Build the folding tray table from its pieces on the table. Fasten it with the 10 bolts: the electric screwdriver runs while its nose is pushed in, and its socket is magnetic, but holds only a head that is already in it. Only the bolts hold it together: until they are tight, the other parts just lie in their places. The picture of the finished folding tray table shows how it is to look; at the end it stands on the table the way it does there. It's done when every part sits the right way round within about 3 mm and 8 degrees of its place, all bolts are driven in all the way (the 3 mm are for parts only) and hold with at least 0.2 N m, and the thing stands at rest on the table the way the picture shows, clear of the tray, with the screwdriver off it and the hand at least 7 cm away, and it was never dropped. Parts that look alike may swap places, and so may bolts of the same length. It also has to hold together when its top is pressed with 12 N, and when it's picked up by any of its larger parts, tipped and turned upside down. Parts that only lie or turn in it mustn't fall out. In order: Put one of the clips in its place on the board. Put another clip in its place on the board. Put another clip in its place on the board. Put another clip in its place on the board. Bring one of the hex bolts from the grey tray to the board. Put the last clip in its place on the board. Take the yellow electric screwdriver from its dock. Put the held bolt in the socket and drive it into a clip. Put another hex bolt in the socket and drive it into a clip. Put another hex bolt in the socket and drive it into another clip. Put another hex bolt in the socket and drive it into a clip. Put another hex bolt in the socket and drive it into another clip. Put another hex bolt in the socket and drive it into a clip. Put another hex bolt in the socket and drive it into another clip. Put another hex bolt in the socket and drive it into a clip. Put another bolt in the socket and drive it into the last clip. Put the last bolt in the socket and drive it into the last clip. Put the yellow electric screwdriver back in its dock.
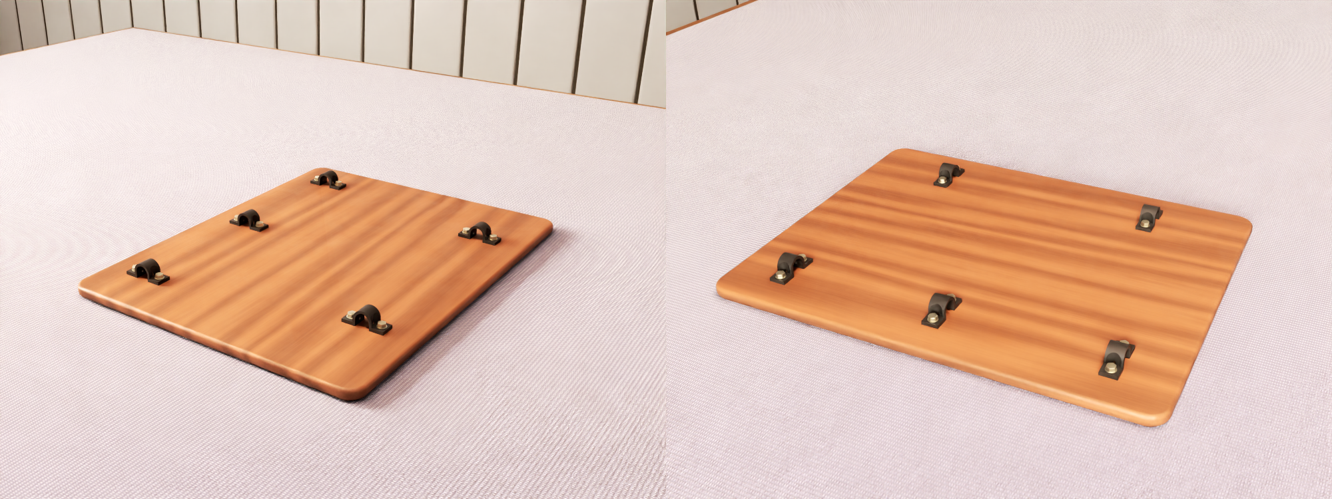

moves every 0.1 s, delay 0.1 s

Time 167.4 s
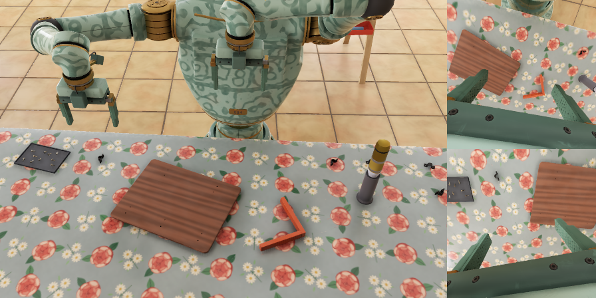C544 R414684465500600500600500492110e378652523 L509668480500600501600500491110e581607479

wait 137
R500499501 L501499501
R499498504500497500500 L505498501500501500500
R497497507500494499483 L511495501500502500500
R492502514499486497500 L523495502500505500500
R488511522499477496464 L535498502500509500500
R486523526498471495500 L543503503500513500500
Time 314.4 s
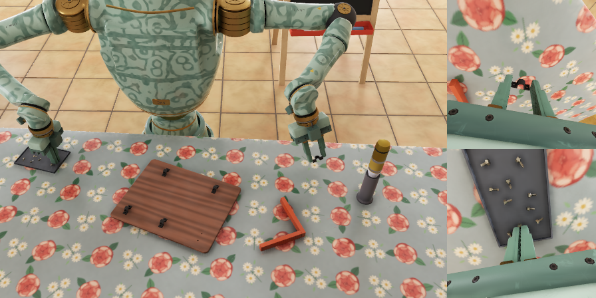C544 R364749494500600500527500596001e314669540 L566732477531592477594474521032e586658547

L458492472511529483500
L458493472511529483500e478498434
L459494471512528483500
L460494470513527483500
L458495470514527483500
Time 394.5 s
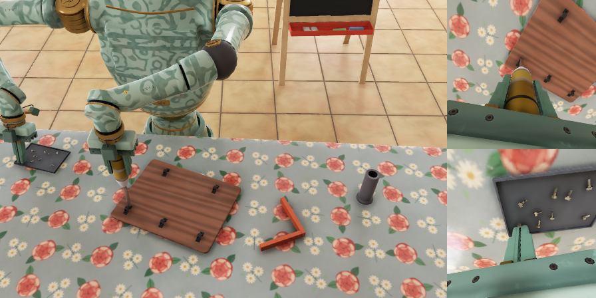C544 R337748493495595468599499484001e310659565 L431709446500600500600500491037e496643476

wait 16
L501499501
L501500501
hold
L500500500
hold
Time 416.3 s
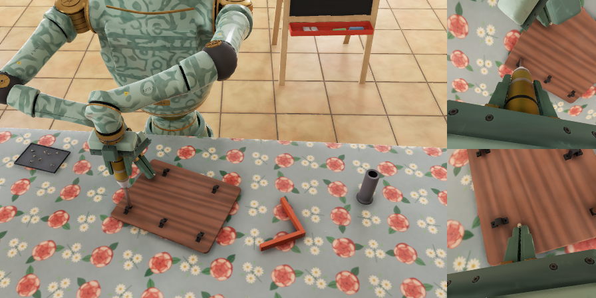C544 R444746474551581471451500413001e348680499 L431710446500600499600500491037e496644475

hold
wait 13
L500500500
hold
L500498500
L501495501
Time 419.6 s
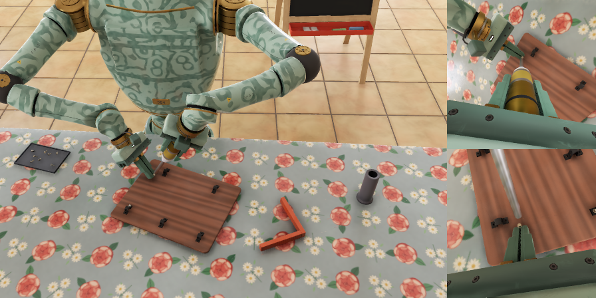C544 R444746474551581471451500413001e348679499 L463708462457587524589545497037e549654485

L498504502
R499503500 L498502501
hold
hold
hold
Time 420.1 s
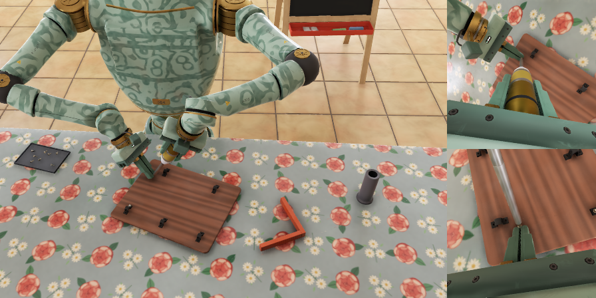C544 R444746474551581471451500413001e348679499 L462710463457587524589545497037e549656485

hold
hold
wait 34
L500500501
L499501502
hold
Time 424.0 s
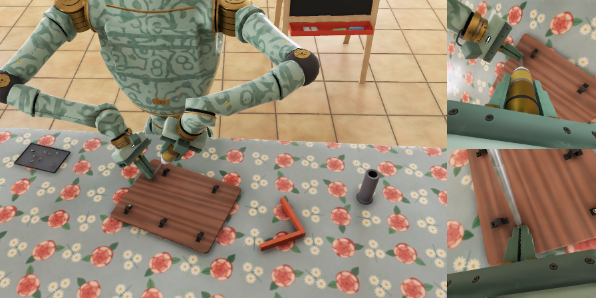C544 R444746474551581471451500413001e348679499 L462711463457587524589545497037e549656485

L499500501
hold
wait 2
L500499500
L499500500
hold
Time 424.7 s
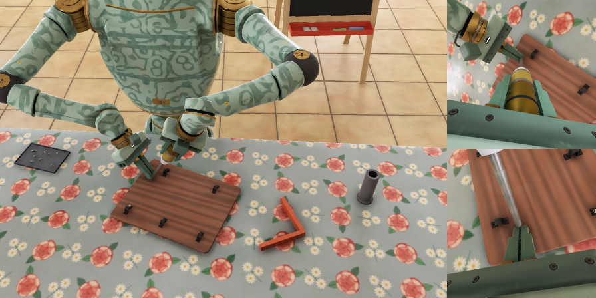C544 R444746474551581471451500413001e348679499 L461711464457587524589545497037e548657485

L499500501
L499501501
L498502502
L498503502
L498503501
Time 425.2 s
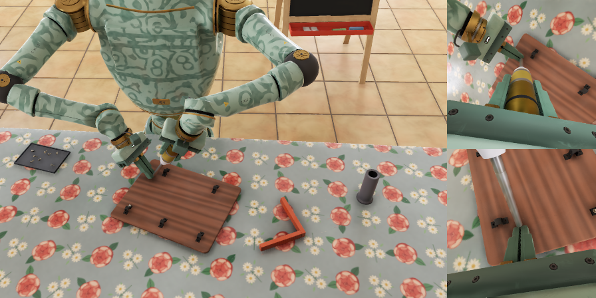C544 R444746474551581471451500413001e348679499 L461712464457587524589545497037e548657485

L498503501
hold
L498502501
L498502501
L498503501
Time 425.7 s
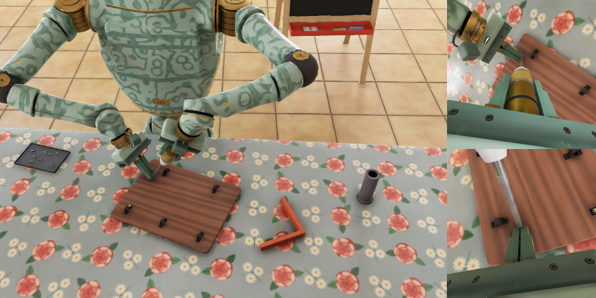C544 R444746474551581471450500413001e348679499 L461712464457587524589545497037e548657485

L498503502
L498503502
hold
L499501501
L500499501
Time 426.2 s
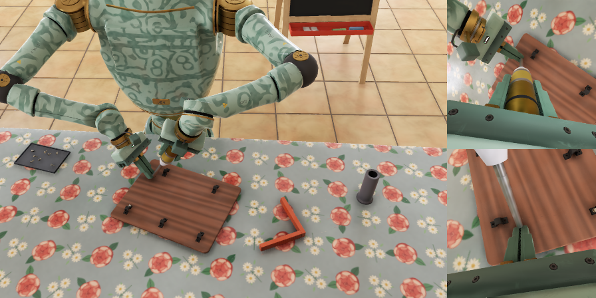C544 R444746474551581471450500413001e348679499 L461713464457587524589545497037e548657485

L500499501
hold
L500499501501500501500
hold
hold
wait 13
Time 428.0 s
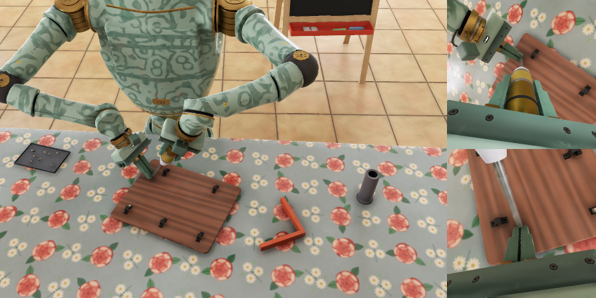C544 R444746474551581471451500413001e348679499 L461713464457587524589545497037e548657485

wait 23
L499500501
L499501501
L498502502
L497504502
hold
L498503502
hold
L498502501
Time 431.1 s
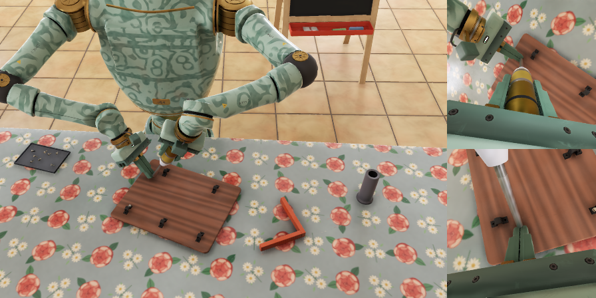C544 R444746474551581471450500413000e348679499 L461713464457587524589545497037e548658485

L498500501
R502504499 L499497501
L500496501
R500500500 L500500500500500500500
hold
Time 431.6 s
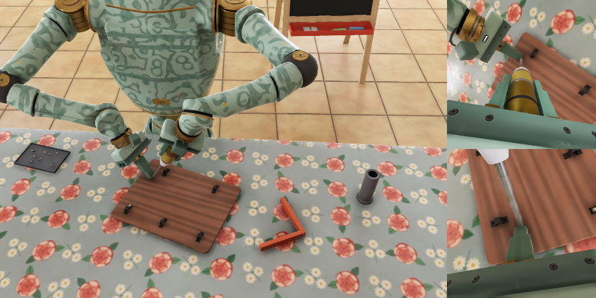C544 R444746474551581471450500413000e348679499 L461713464458588523590544497037e548657485

hold
R500500501
hold
hold
hold
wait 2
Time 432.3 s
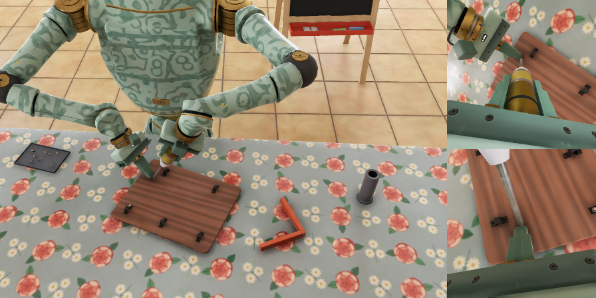C544 R444746474551581471450500413000e348679499 L461713464458588523590544497037e548657484

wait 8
L499499501500500501500
R501502500 L499498502501500502500
R501504499 L499497503502500503500
L499497502
hold
hold
hold
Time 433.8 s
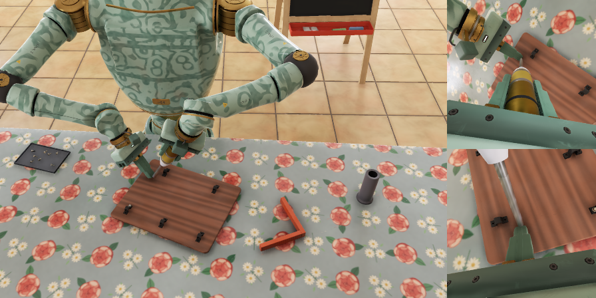C544 R444746474551581471450500413000e348679499 L461713464457587523589545497037e548657485

hold
hold
hold
hold
hold
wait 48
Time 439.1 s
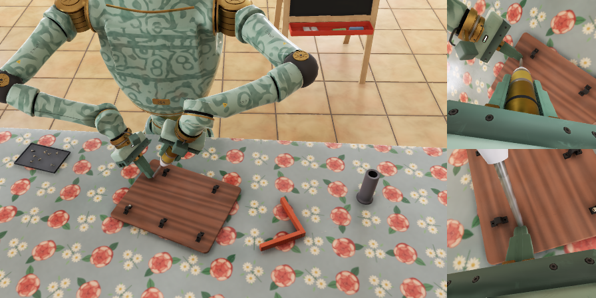C544 R444746474551581471451500413000e348679499 L461713464457587523590544497037e548657485

hold
hold
hold
hold
hold
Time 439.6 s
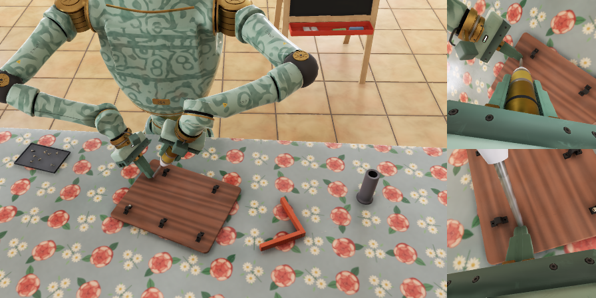C544 R444746474551581471451500413000e348679499 L461713464457587523590544497037e548657485

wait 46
R501503500
R501502500
R501501500
R500499500
R500498500500500500514
R501498500500500500509
hold
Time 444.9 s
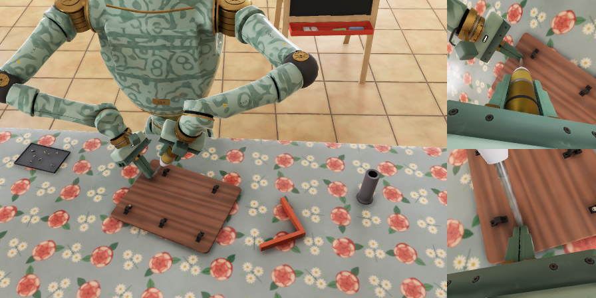C544 R443746474551581471450500413000e347678499 L461713464457587524589545497037e548657485

R501499500499500500497
hold
hold
R500499501 L500498501
R500499501500500499505
R498497502 L500497500
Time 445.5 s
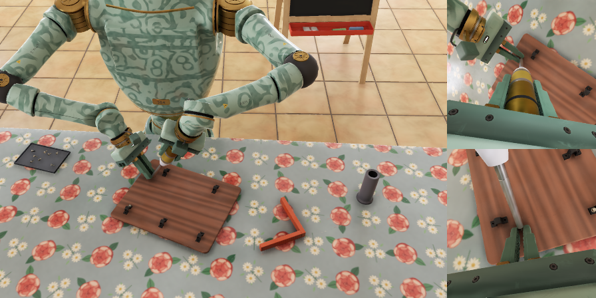C544 R444746474550581471450499413008e348678499 L461713464457587524589545497037e548658485

R495493503500500500497 L502495500
R491488505501501500500 L502491498499500499500
R487483507502503500500 L499487495499500498500
R478480509505507500500 L492482489497500495500
R468479511511514499500 L482479483495500491500
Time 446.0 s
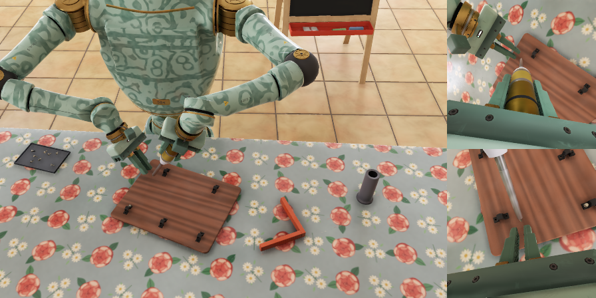C544 R440741476550581471448501414010e344675501 L461710463457587524589545497037e548656484

R460482513516522499500 L471480478493500488500
R454487515519529499500 L463483475491500485500
R451491516521533499500 L460487474490500484500
R450493517521535500500 L458490474490500484500
R450494517520536501500 L460495476491500485500
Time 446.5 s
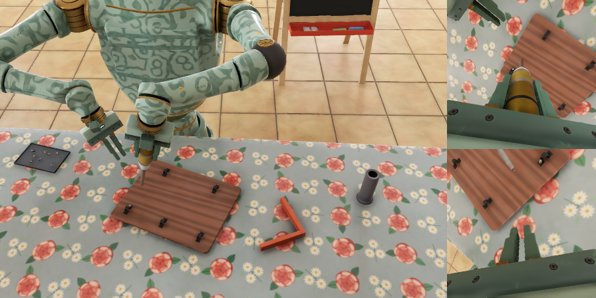C544 R419732482541588475418523447010e328666513 L446701451479597512597522492037e522643476

R449496516519536501500 L464502478492500487500
R448498516518537502500 L472508483494500491500
R448499516517537503500 L483513491496500496500
R449499516515538504500 L493513496498500499500
R449500516514538504500 L499509499
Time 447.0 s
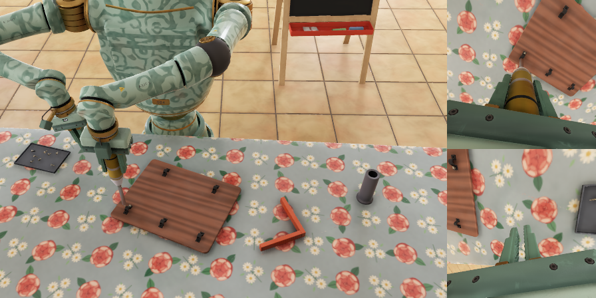C544 R392730491526595484406529518010e315660533 L429704441499600501600501491037e492642477

R449502516513538505500 L500504500
R449504516512539506500
R449506516511539506500
R449509516509538507500
R452514515507534507500 L501498501500500499500
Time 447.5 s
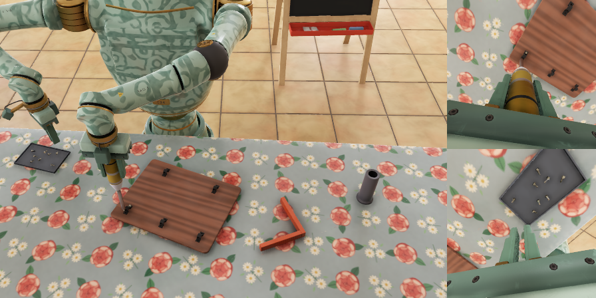C544 R365732499511599493441512580010e310658553 L428707441499600500600501491037e491644477

R459520513505527506500
R468524510504518505500
R480524506502509503500
R491521503
R497514501
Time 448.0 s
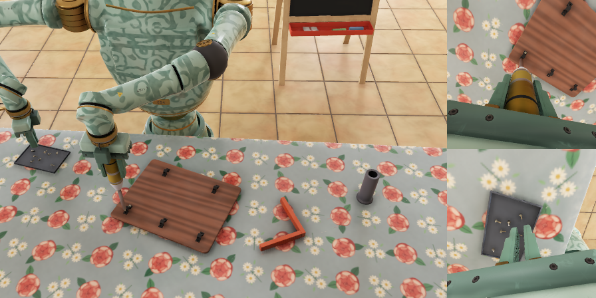C544 R346742505501600500479500598010e310659561 L428707441500600500600500491037e491644477

R500507501
hold
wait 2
R500500500
hold
hold
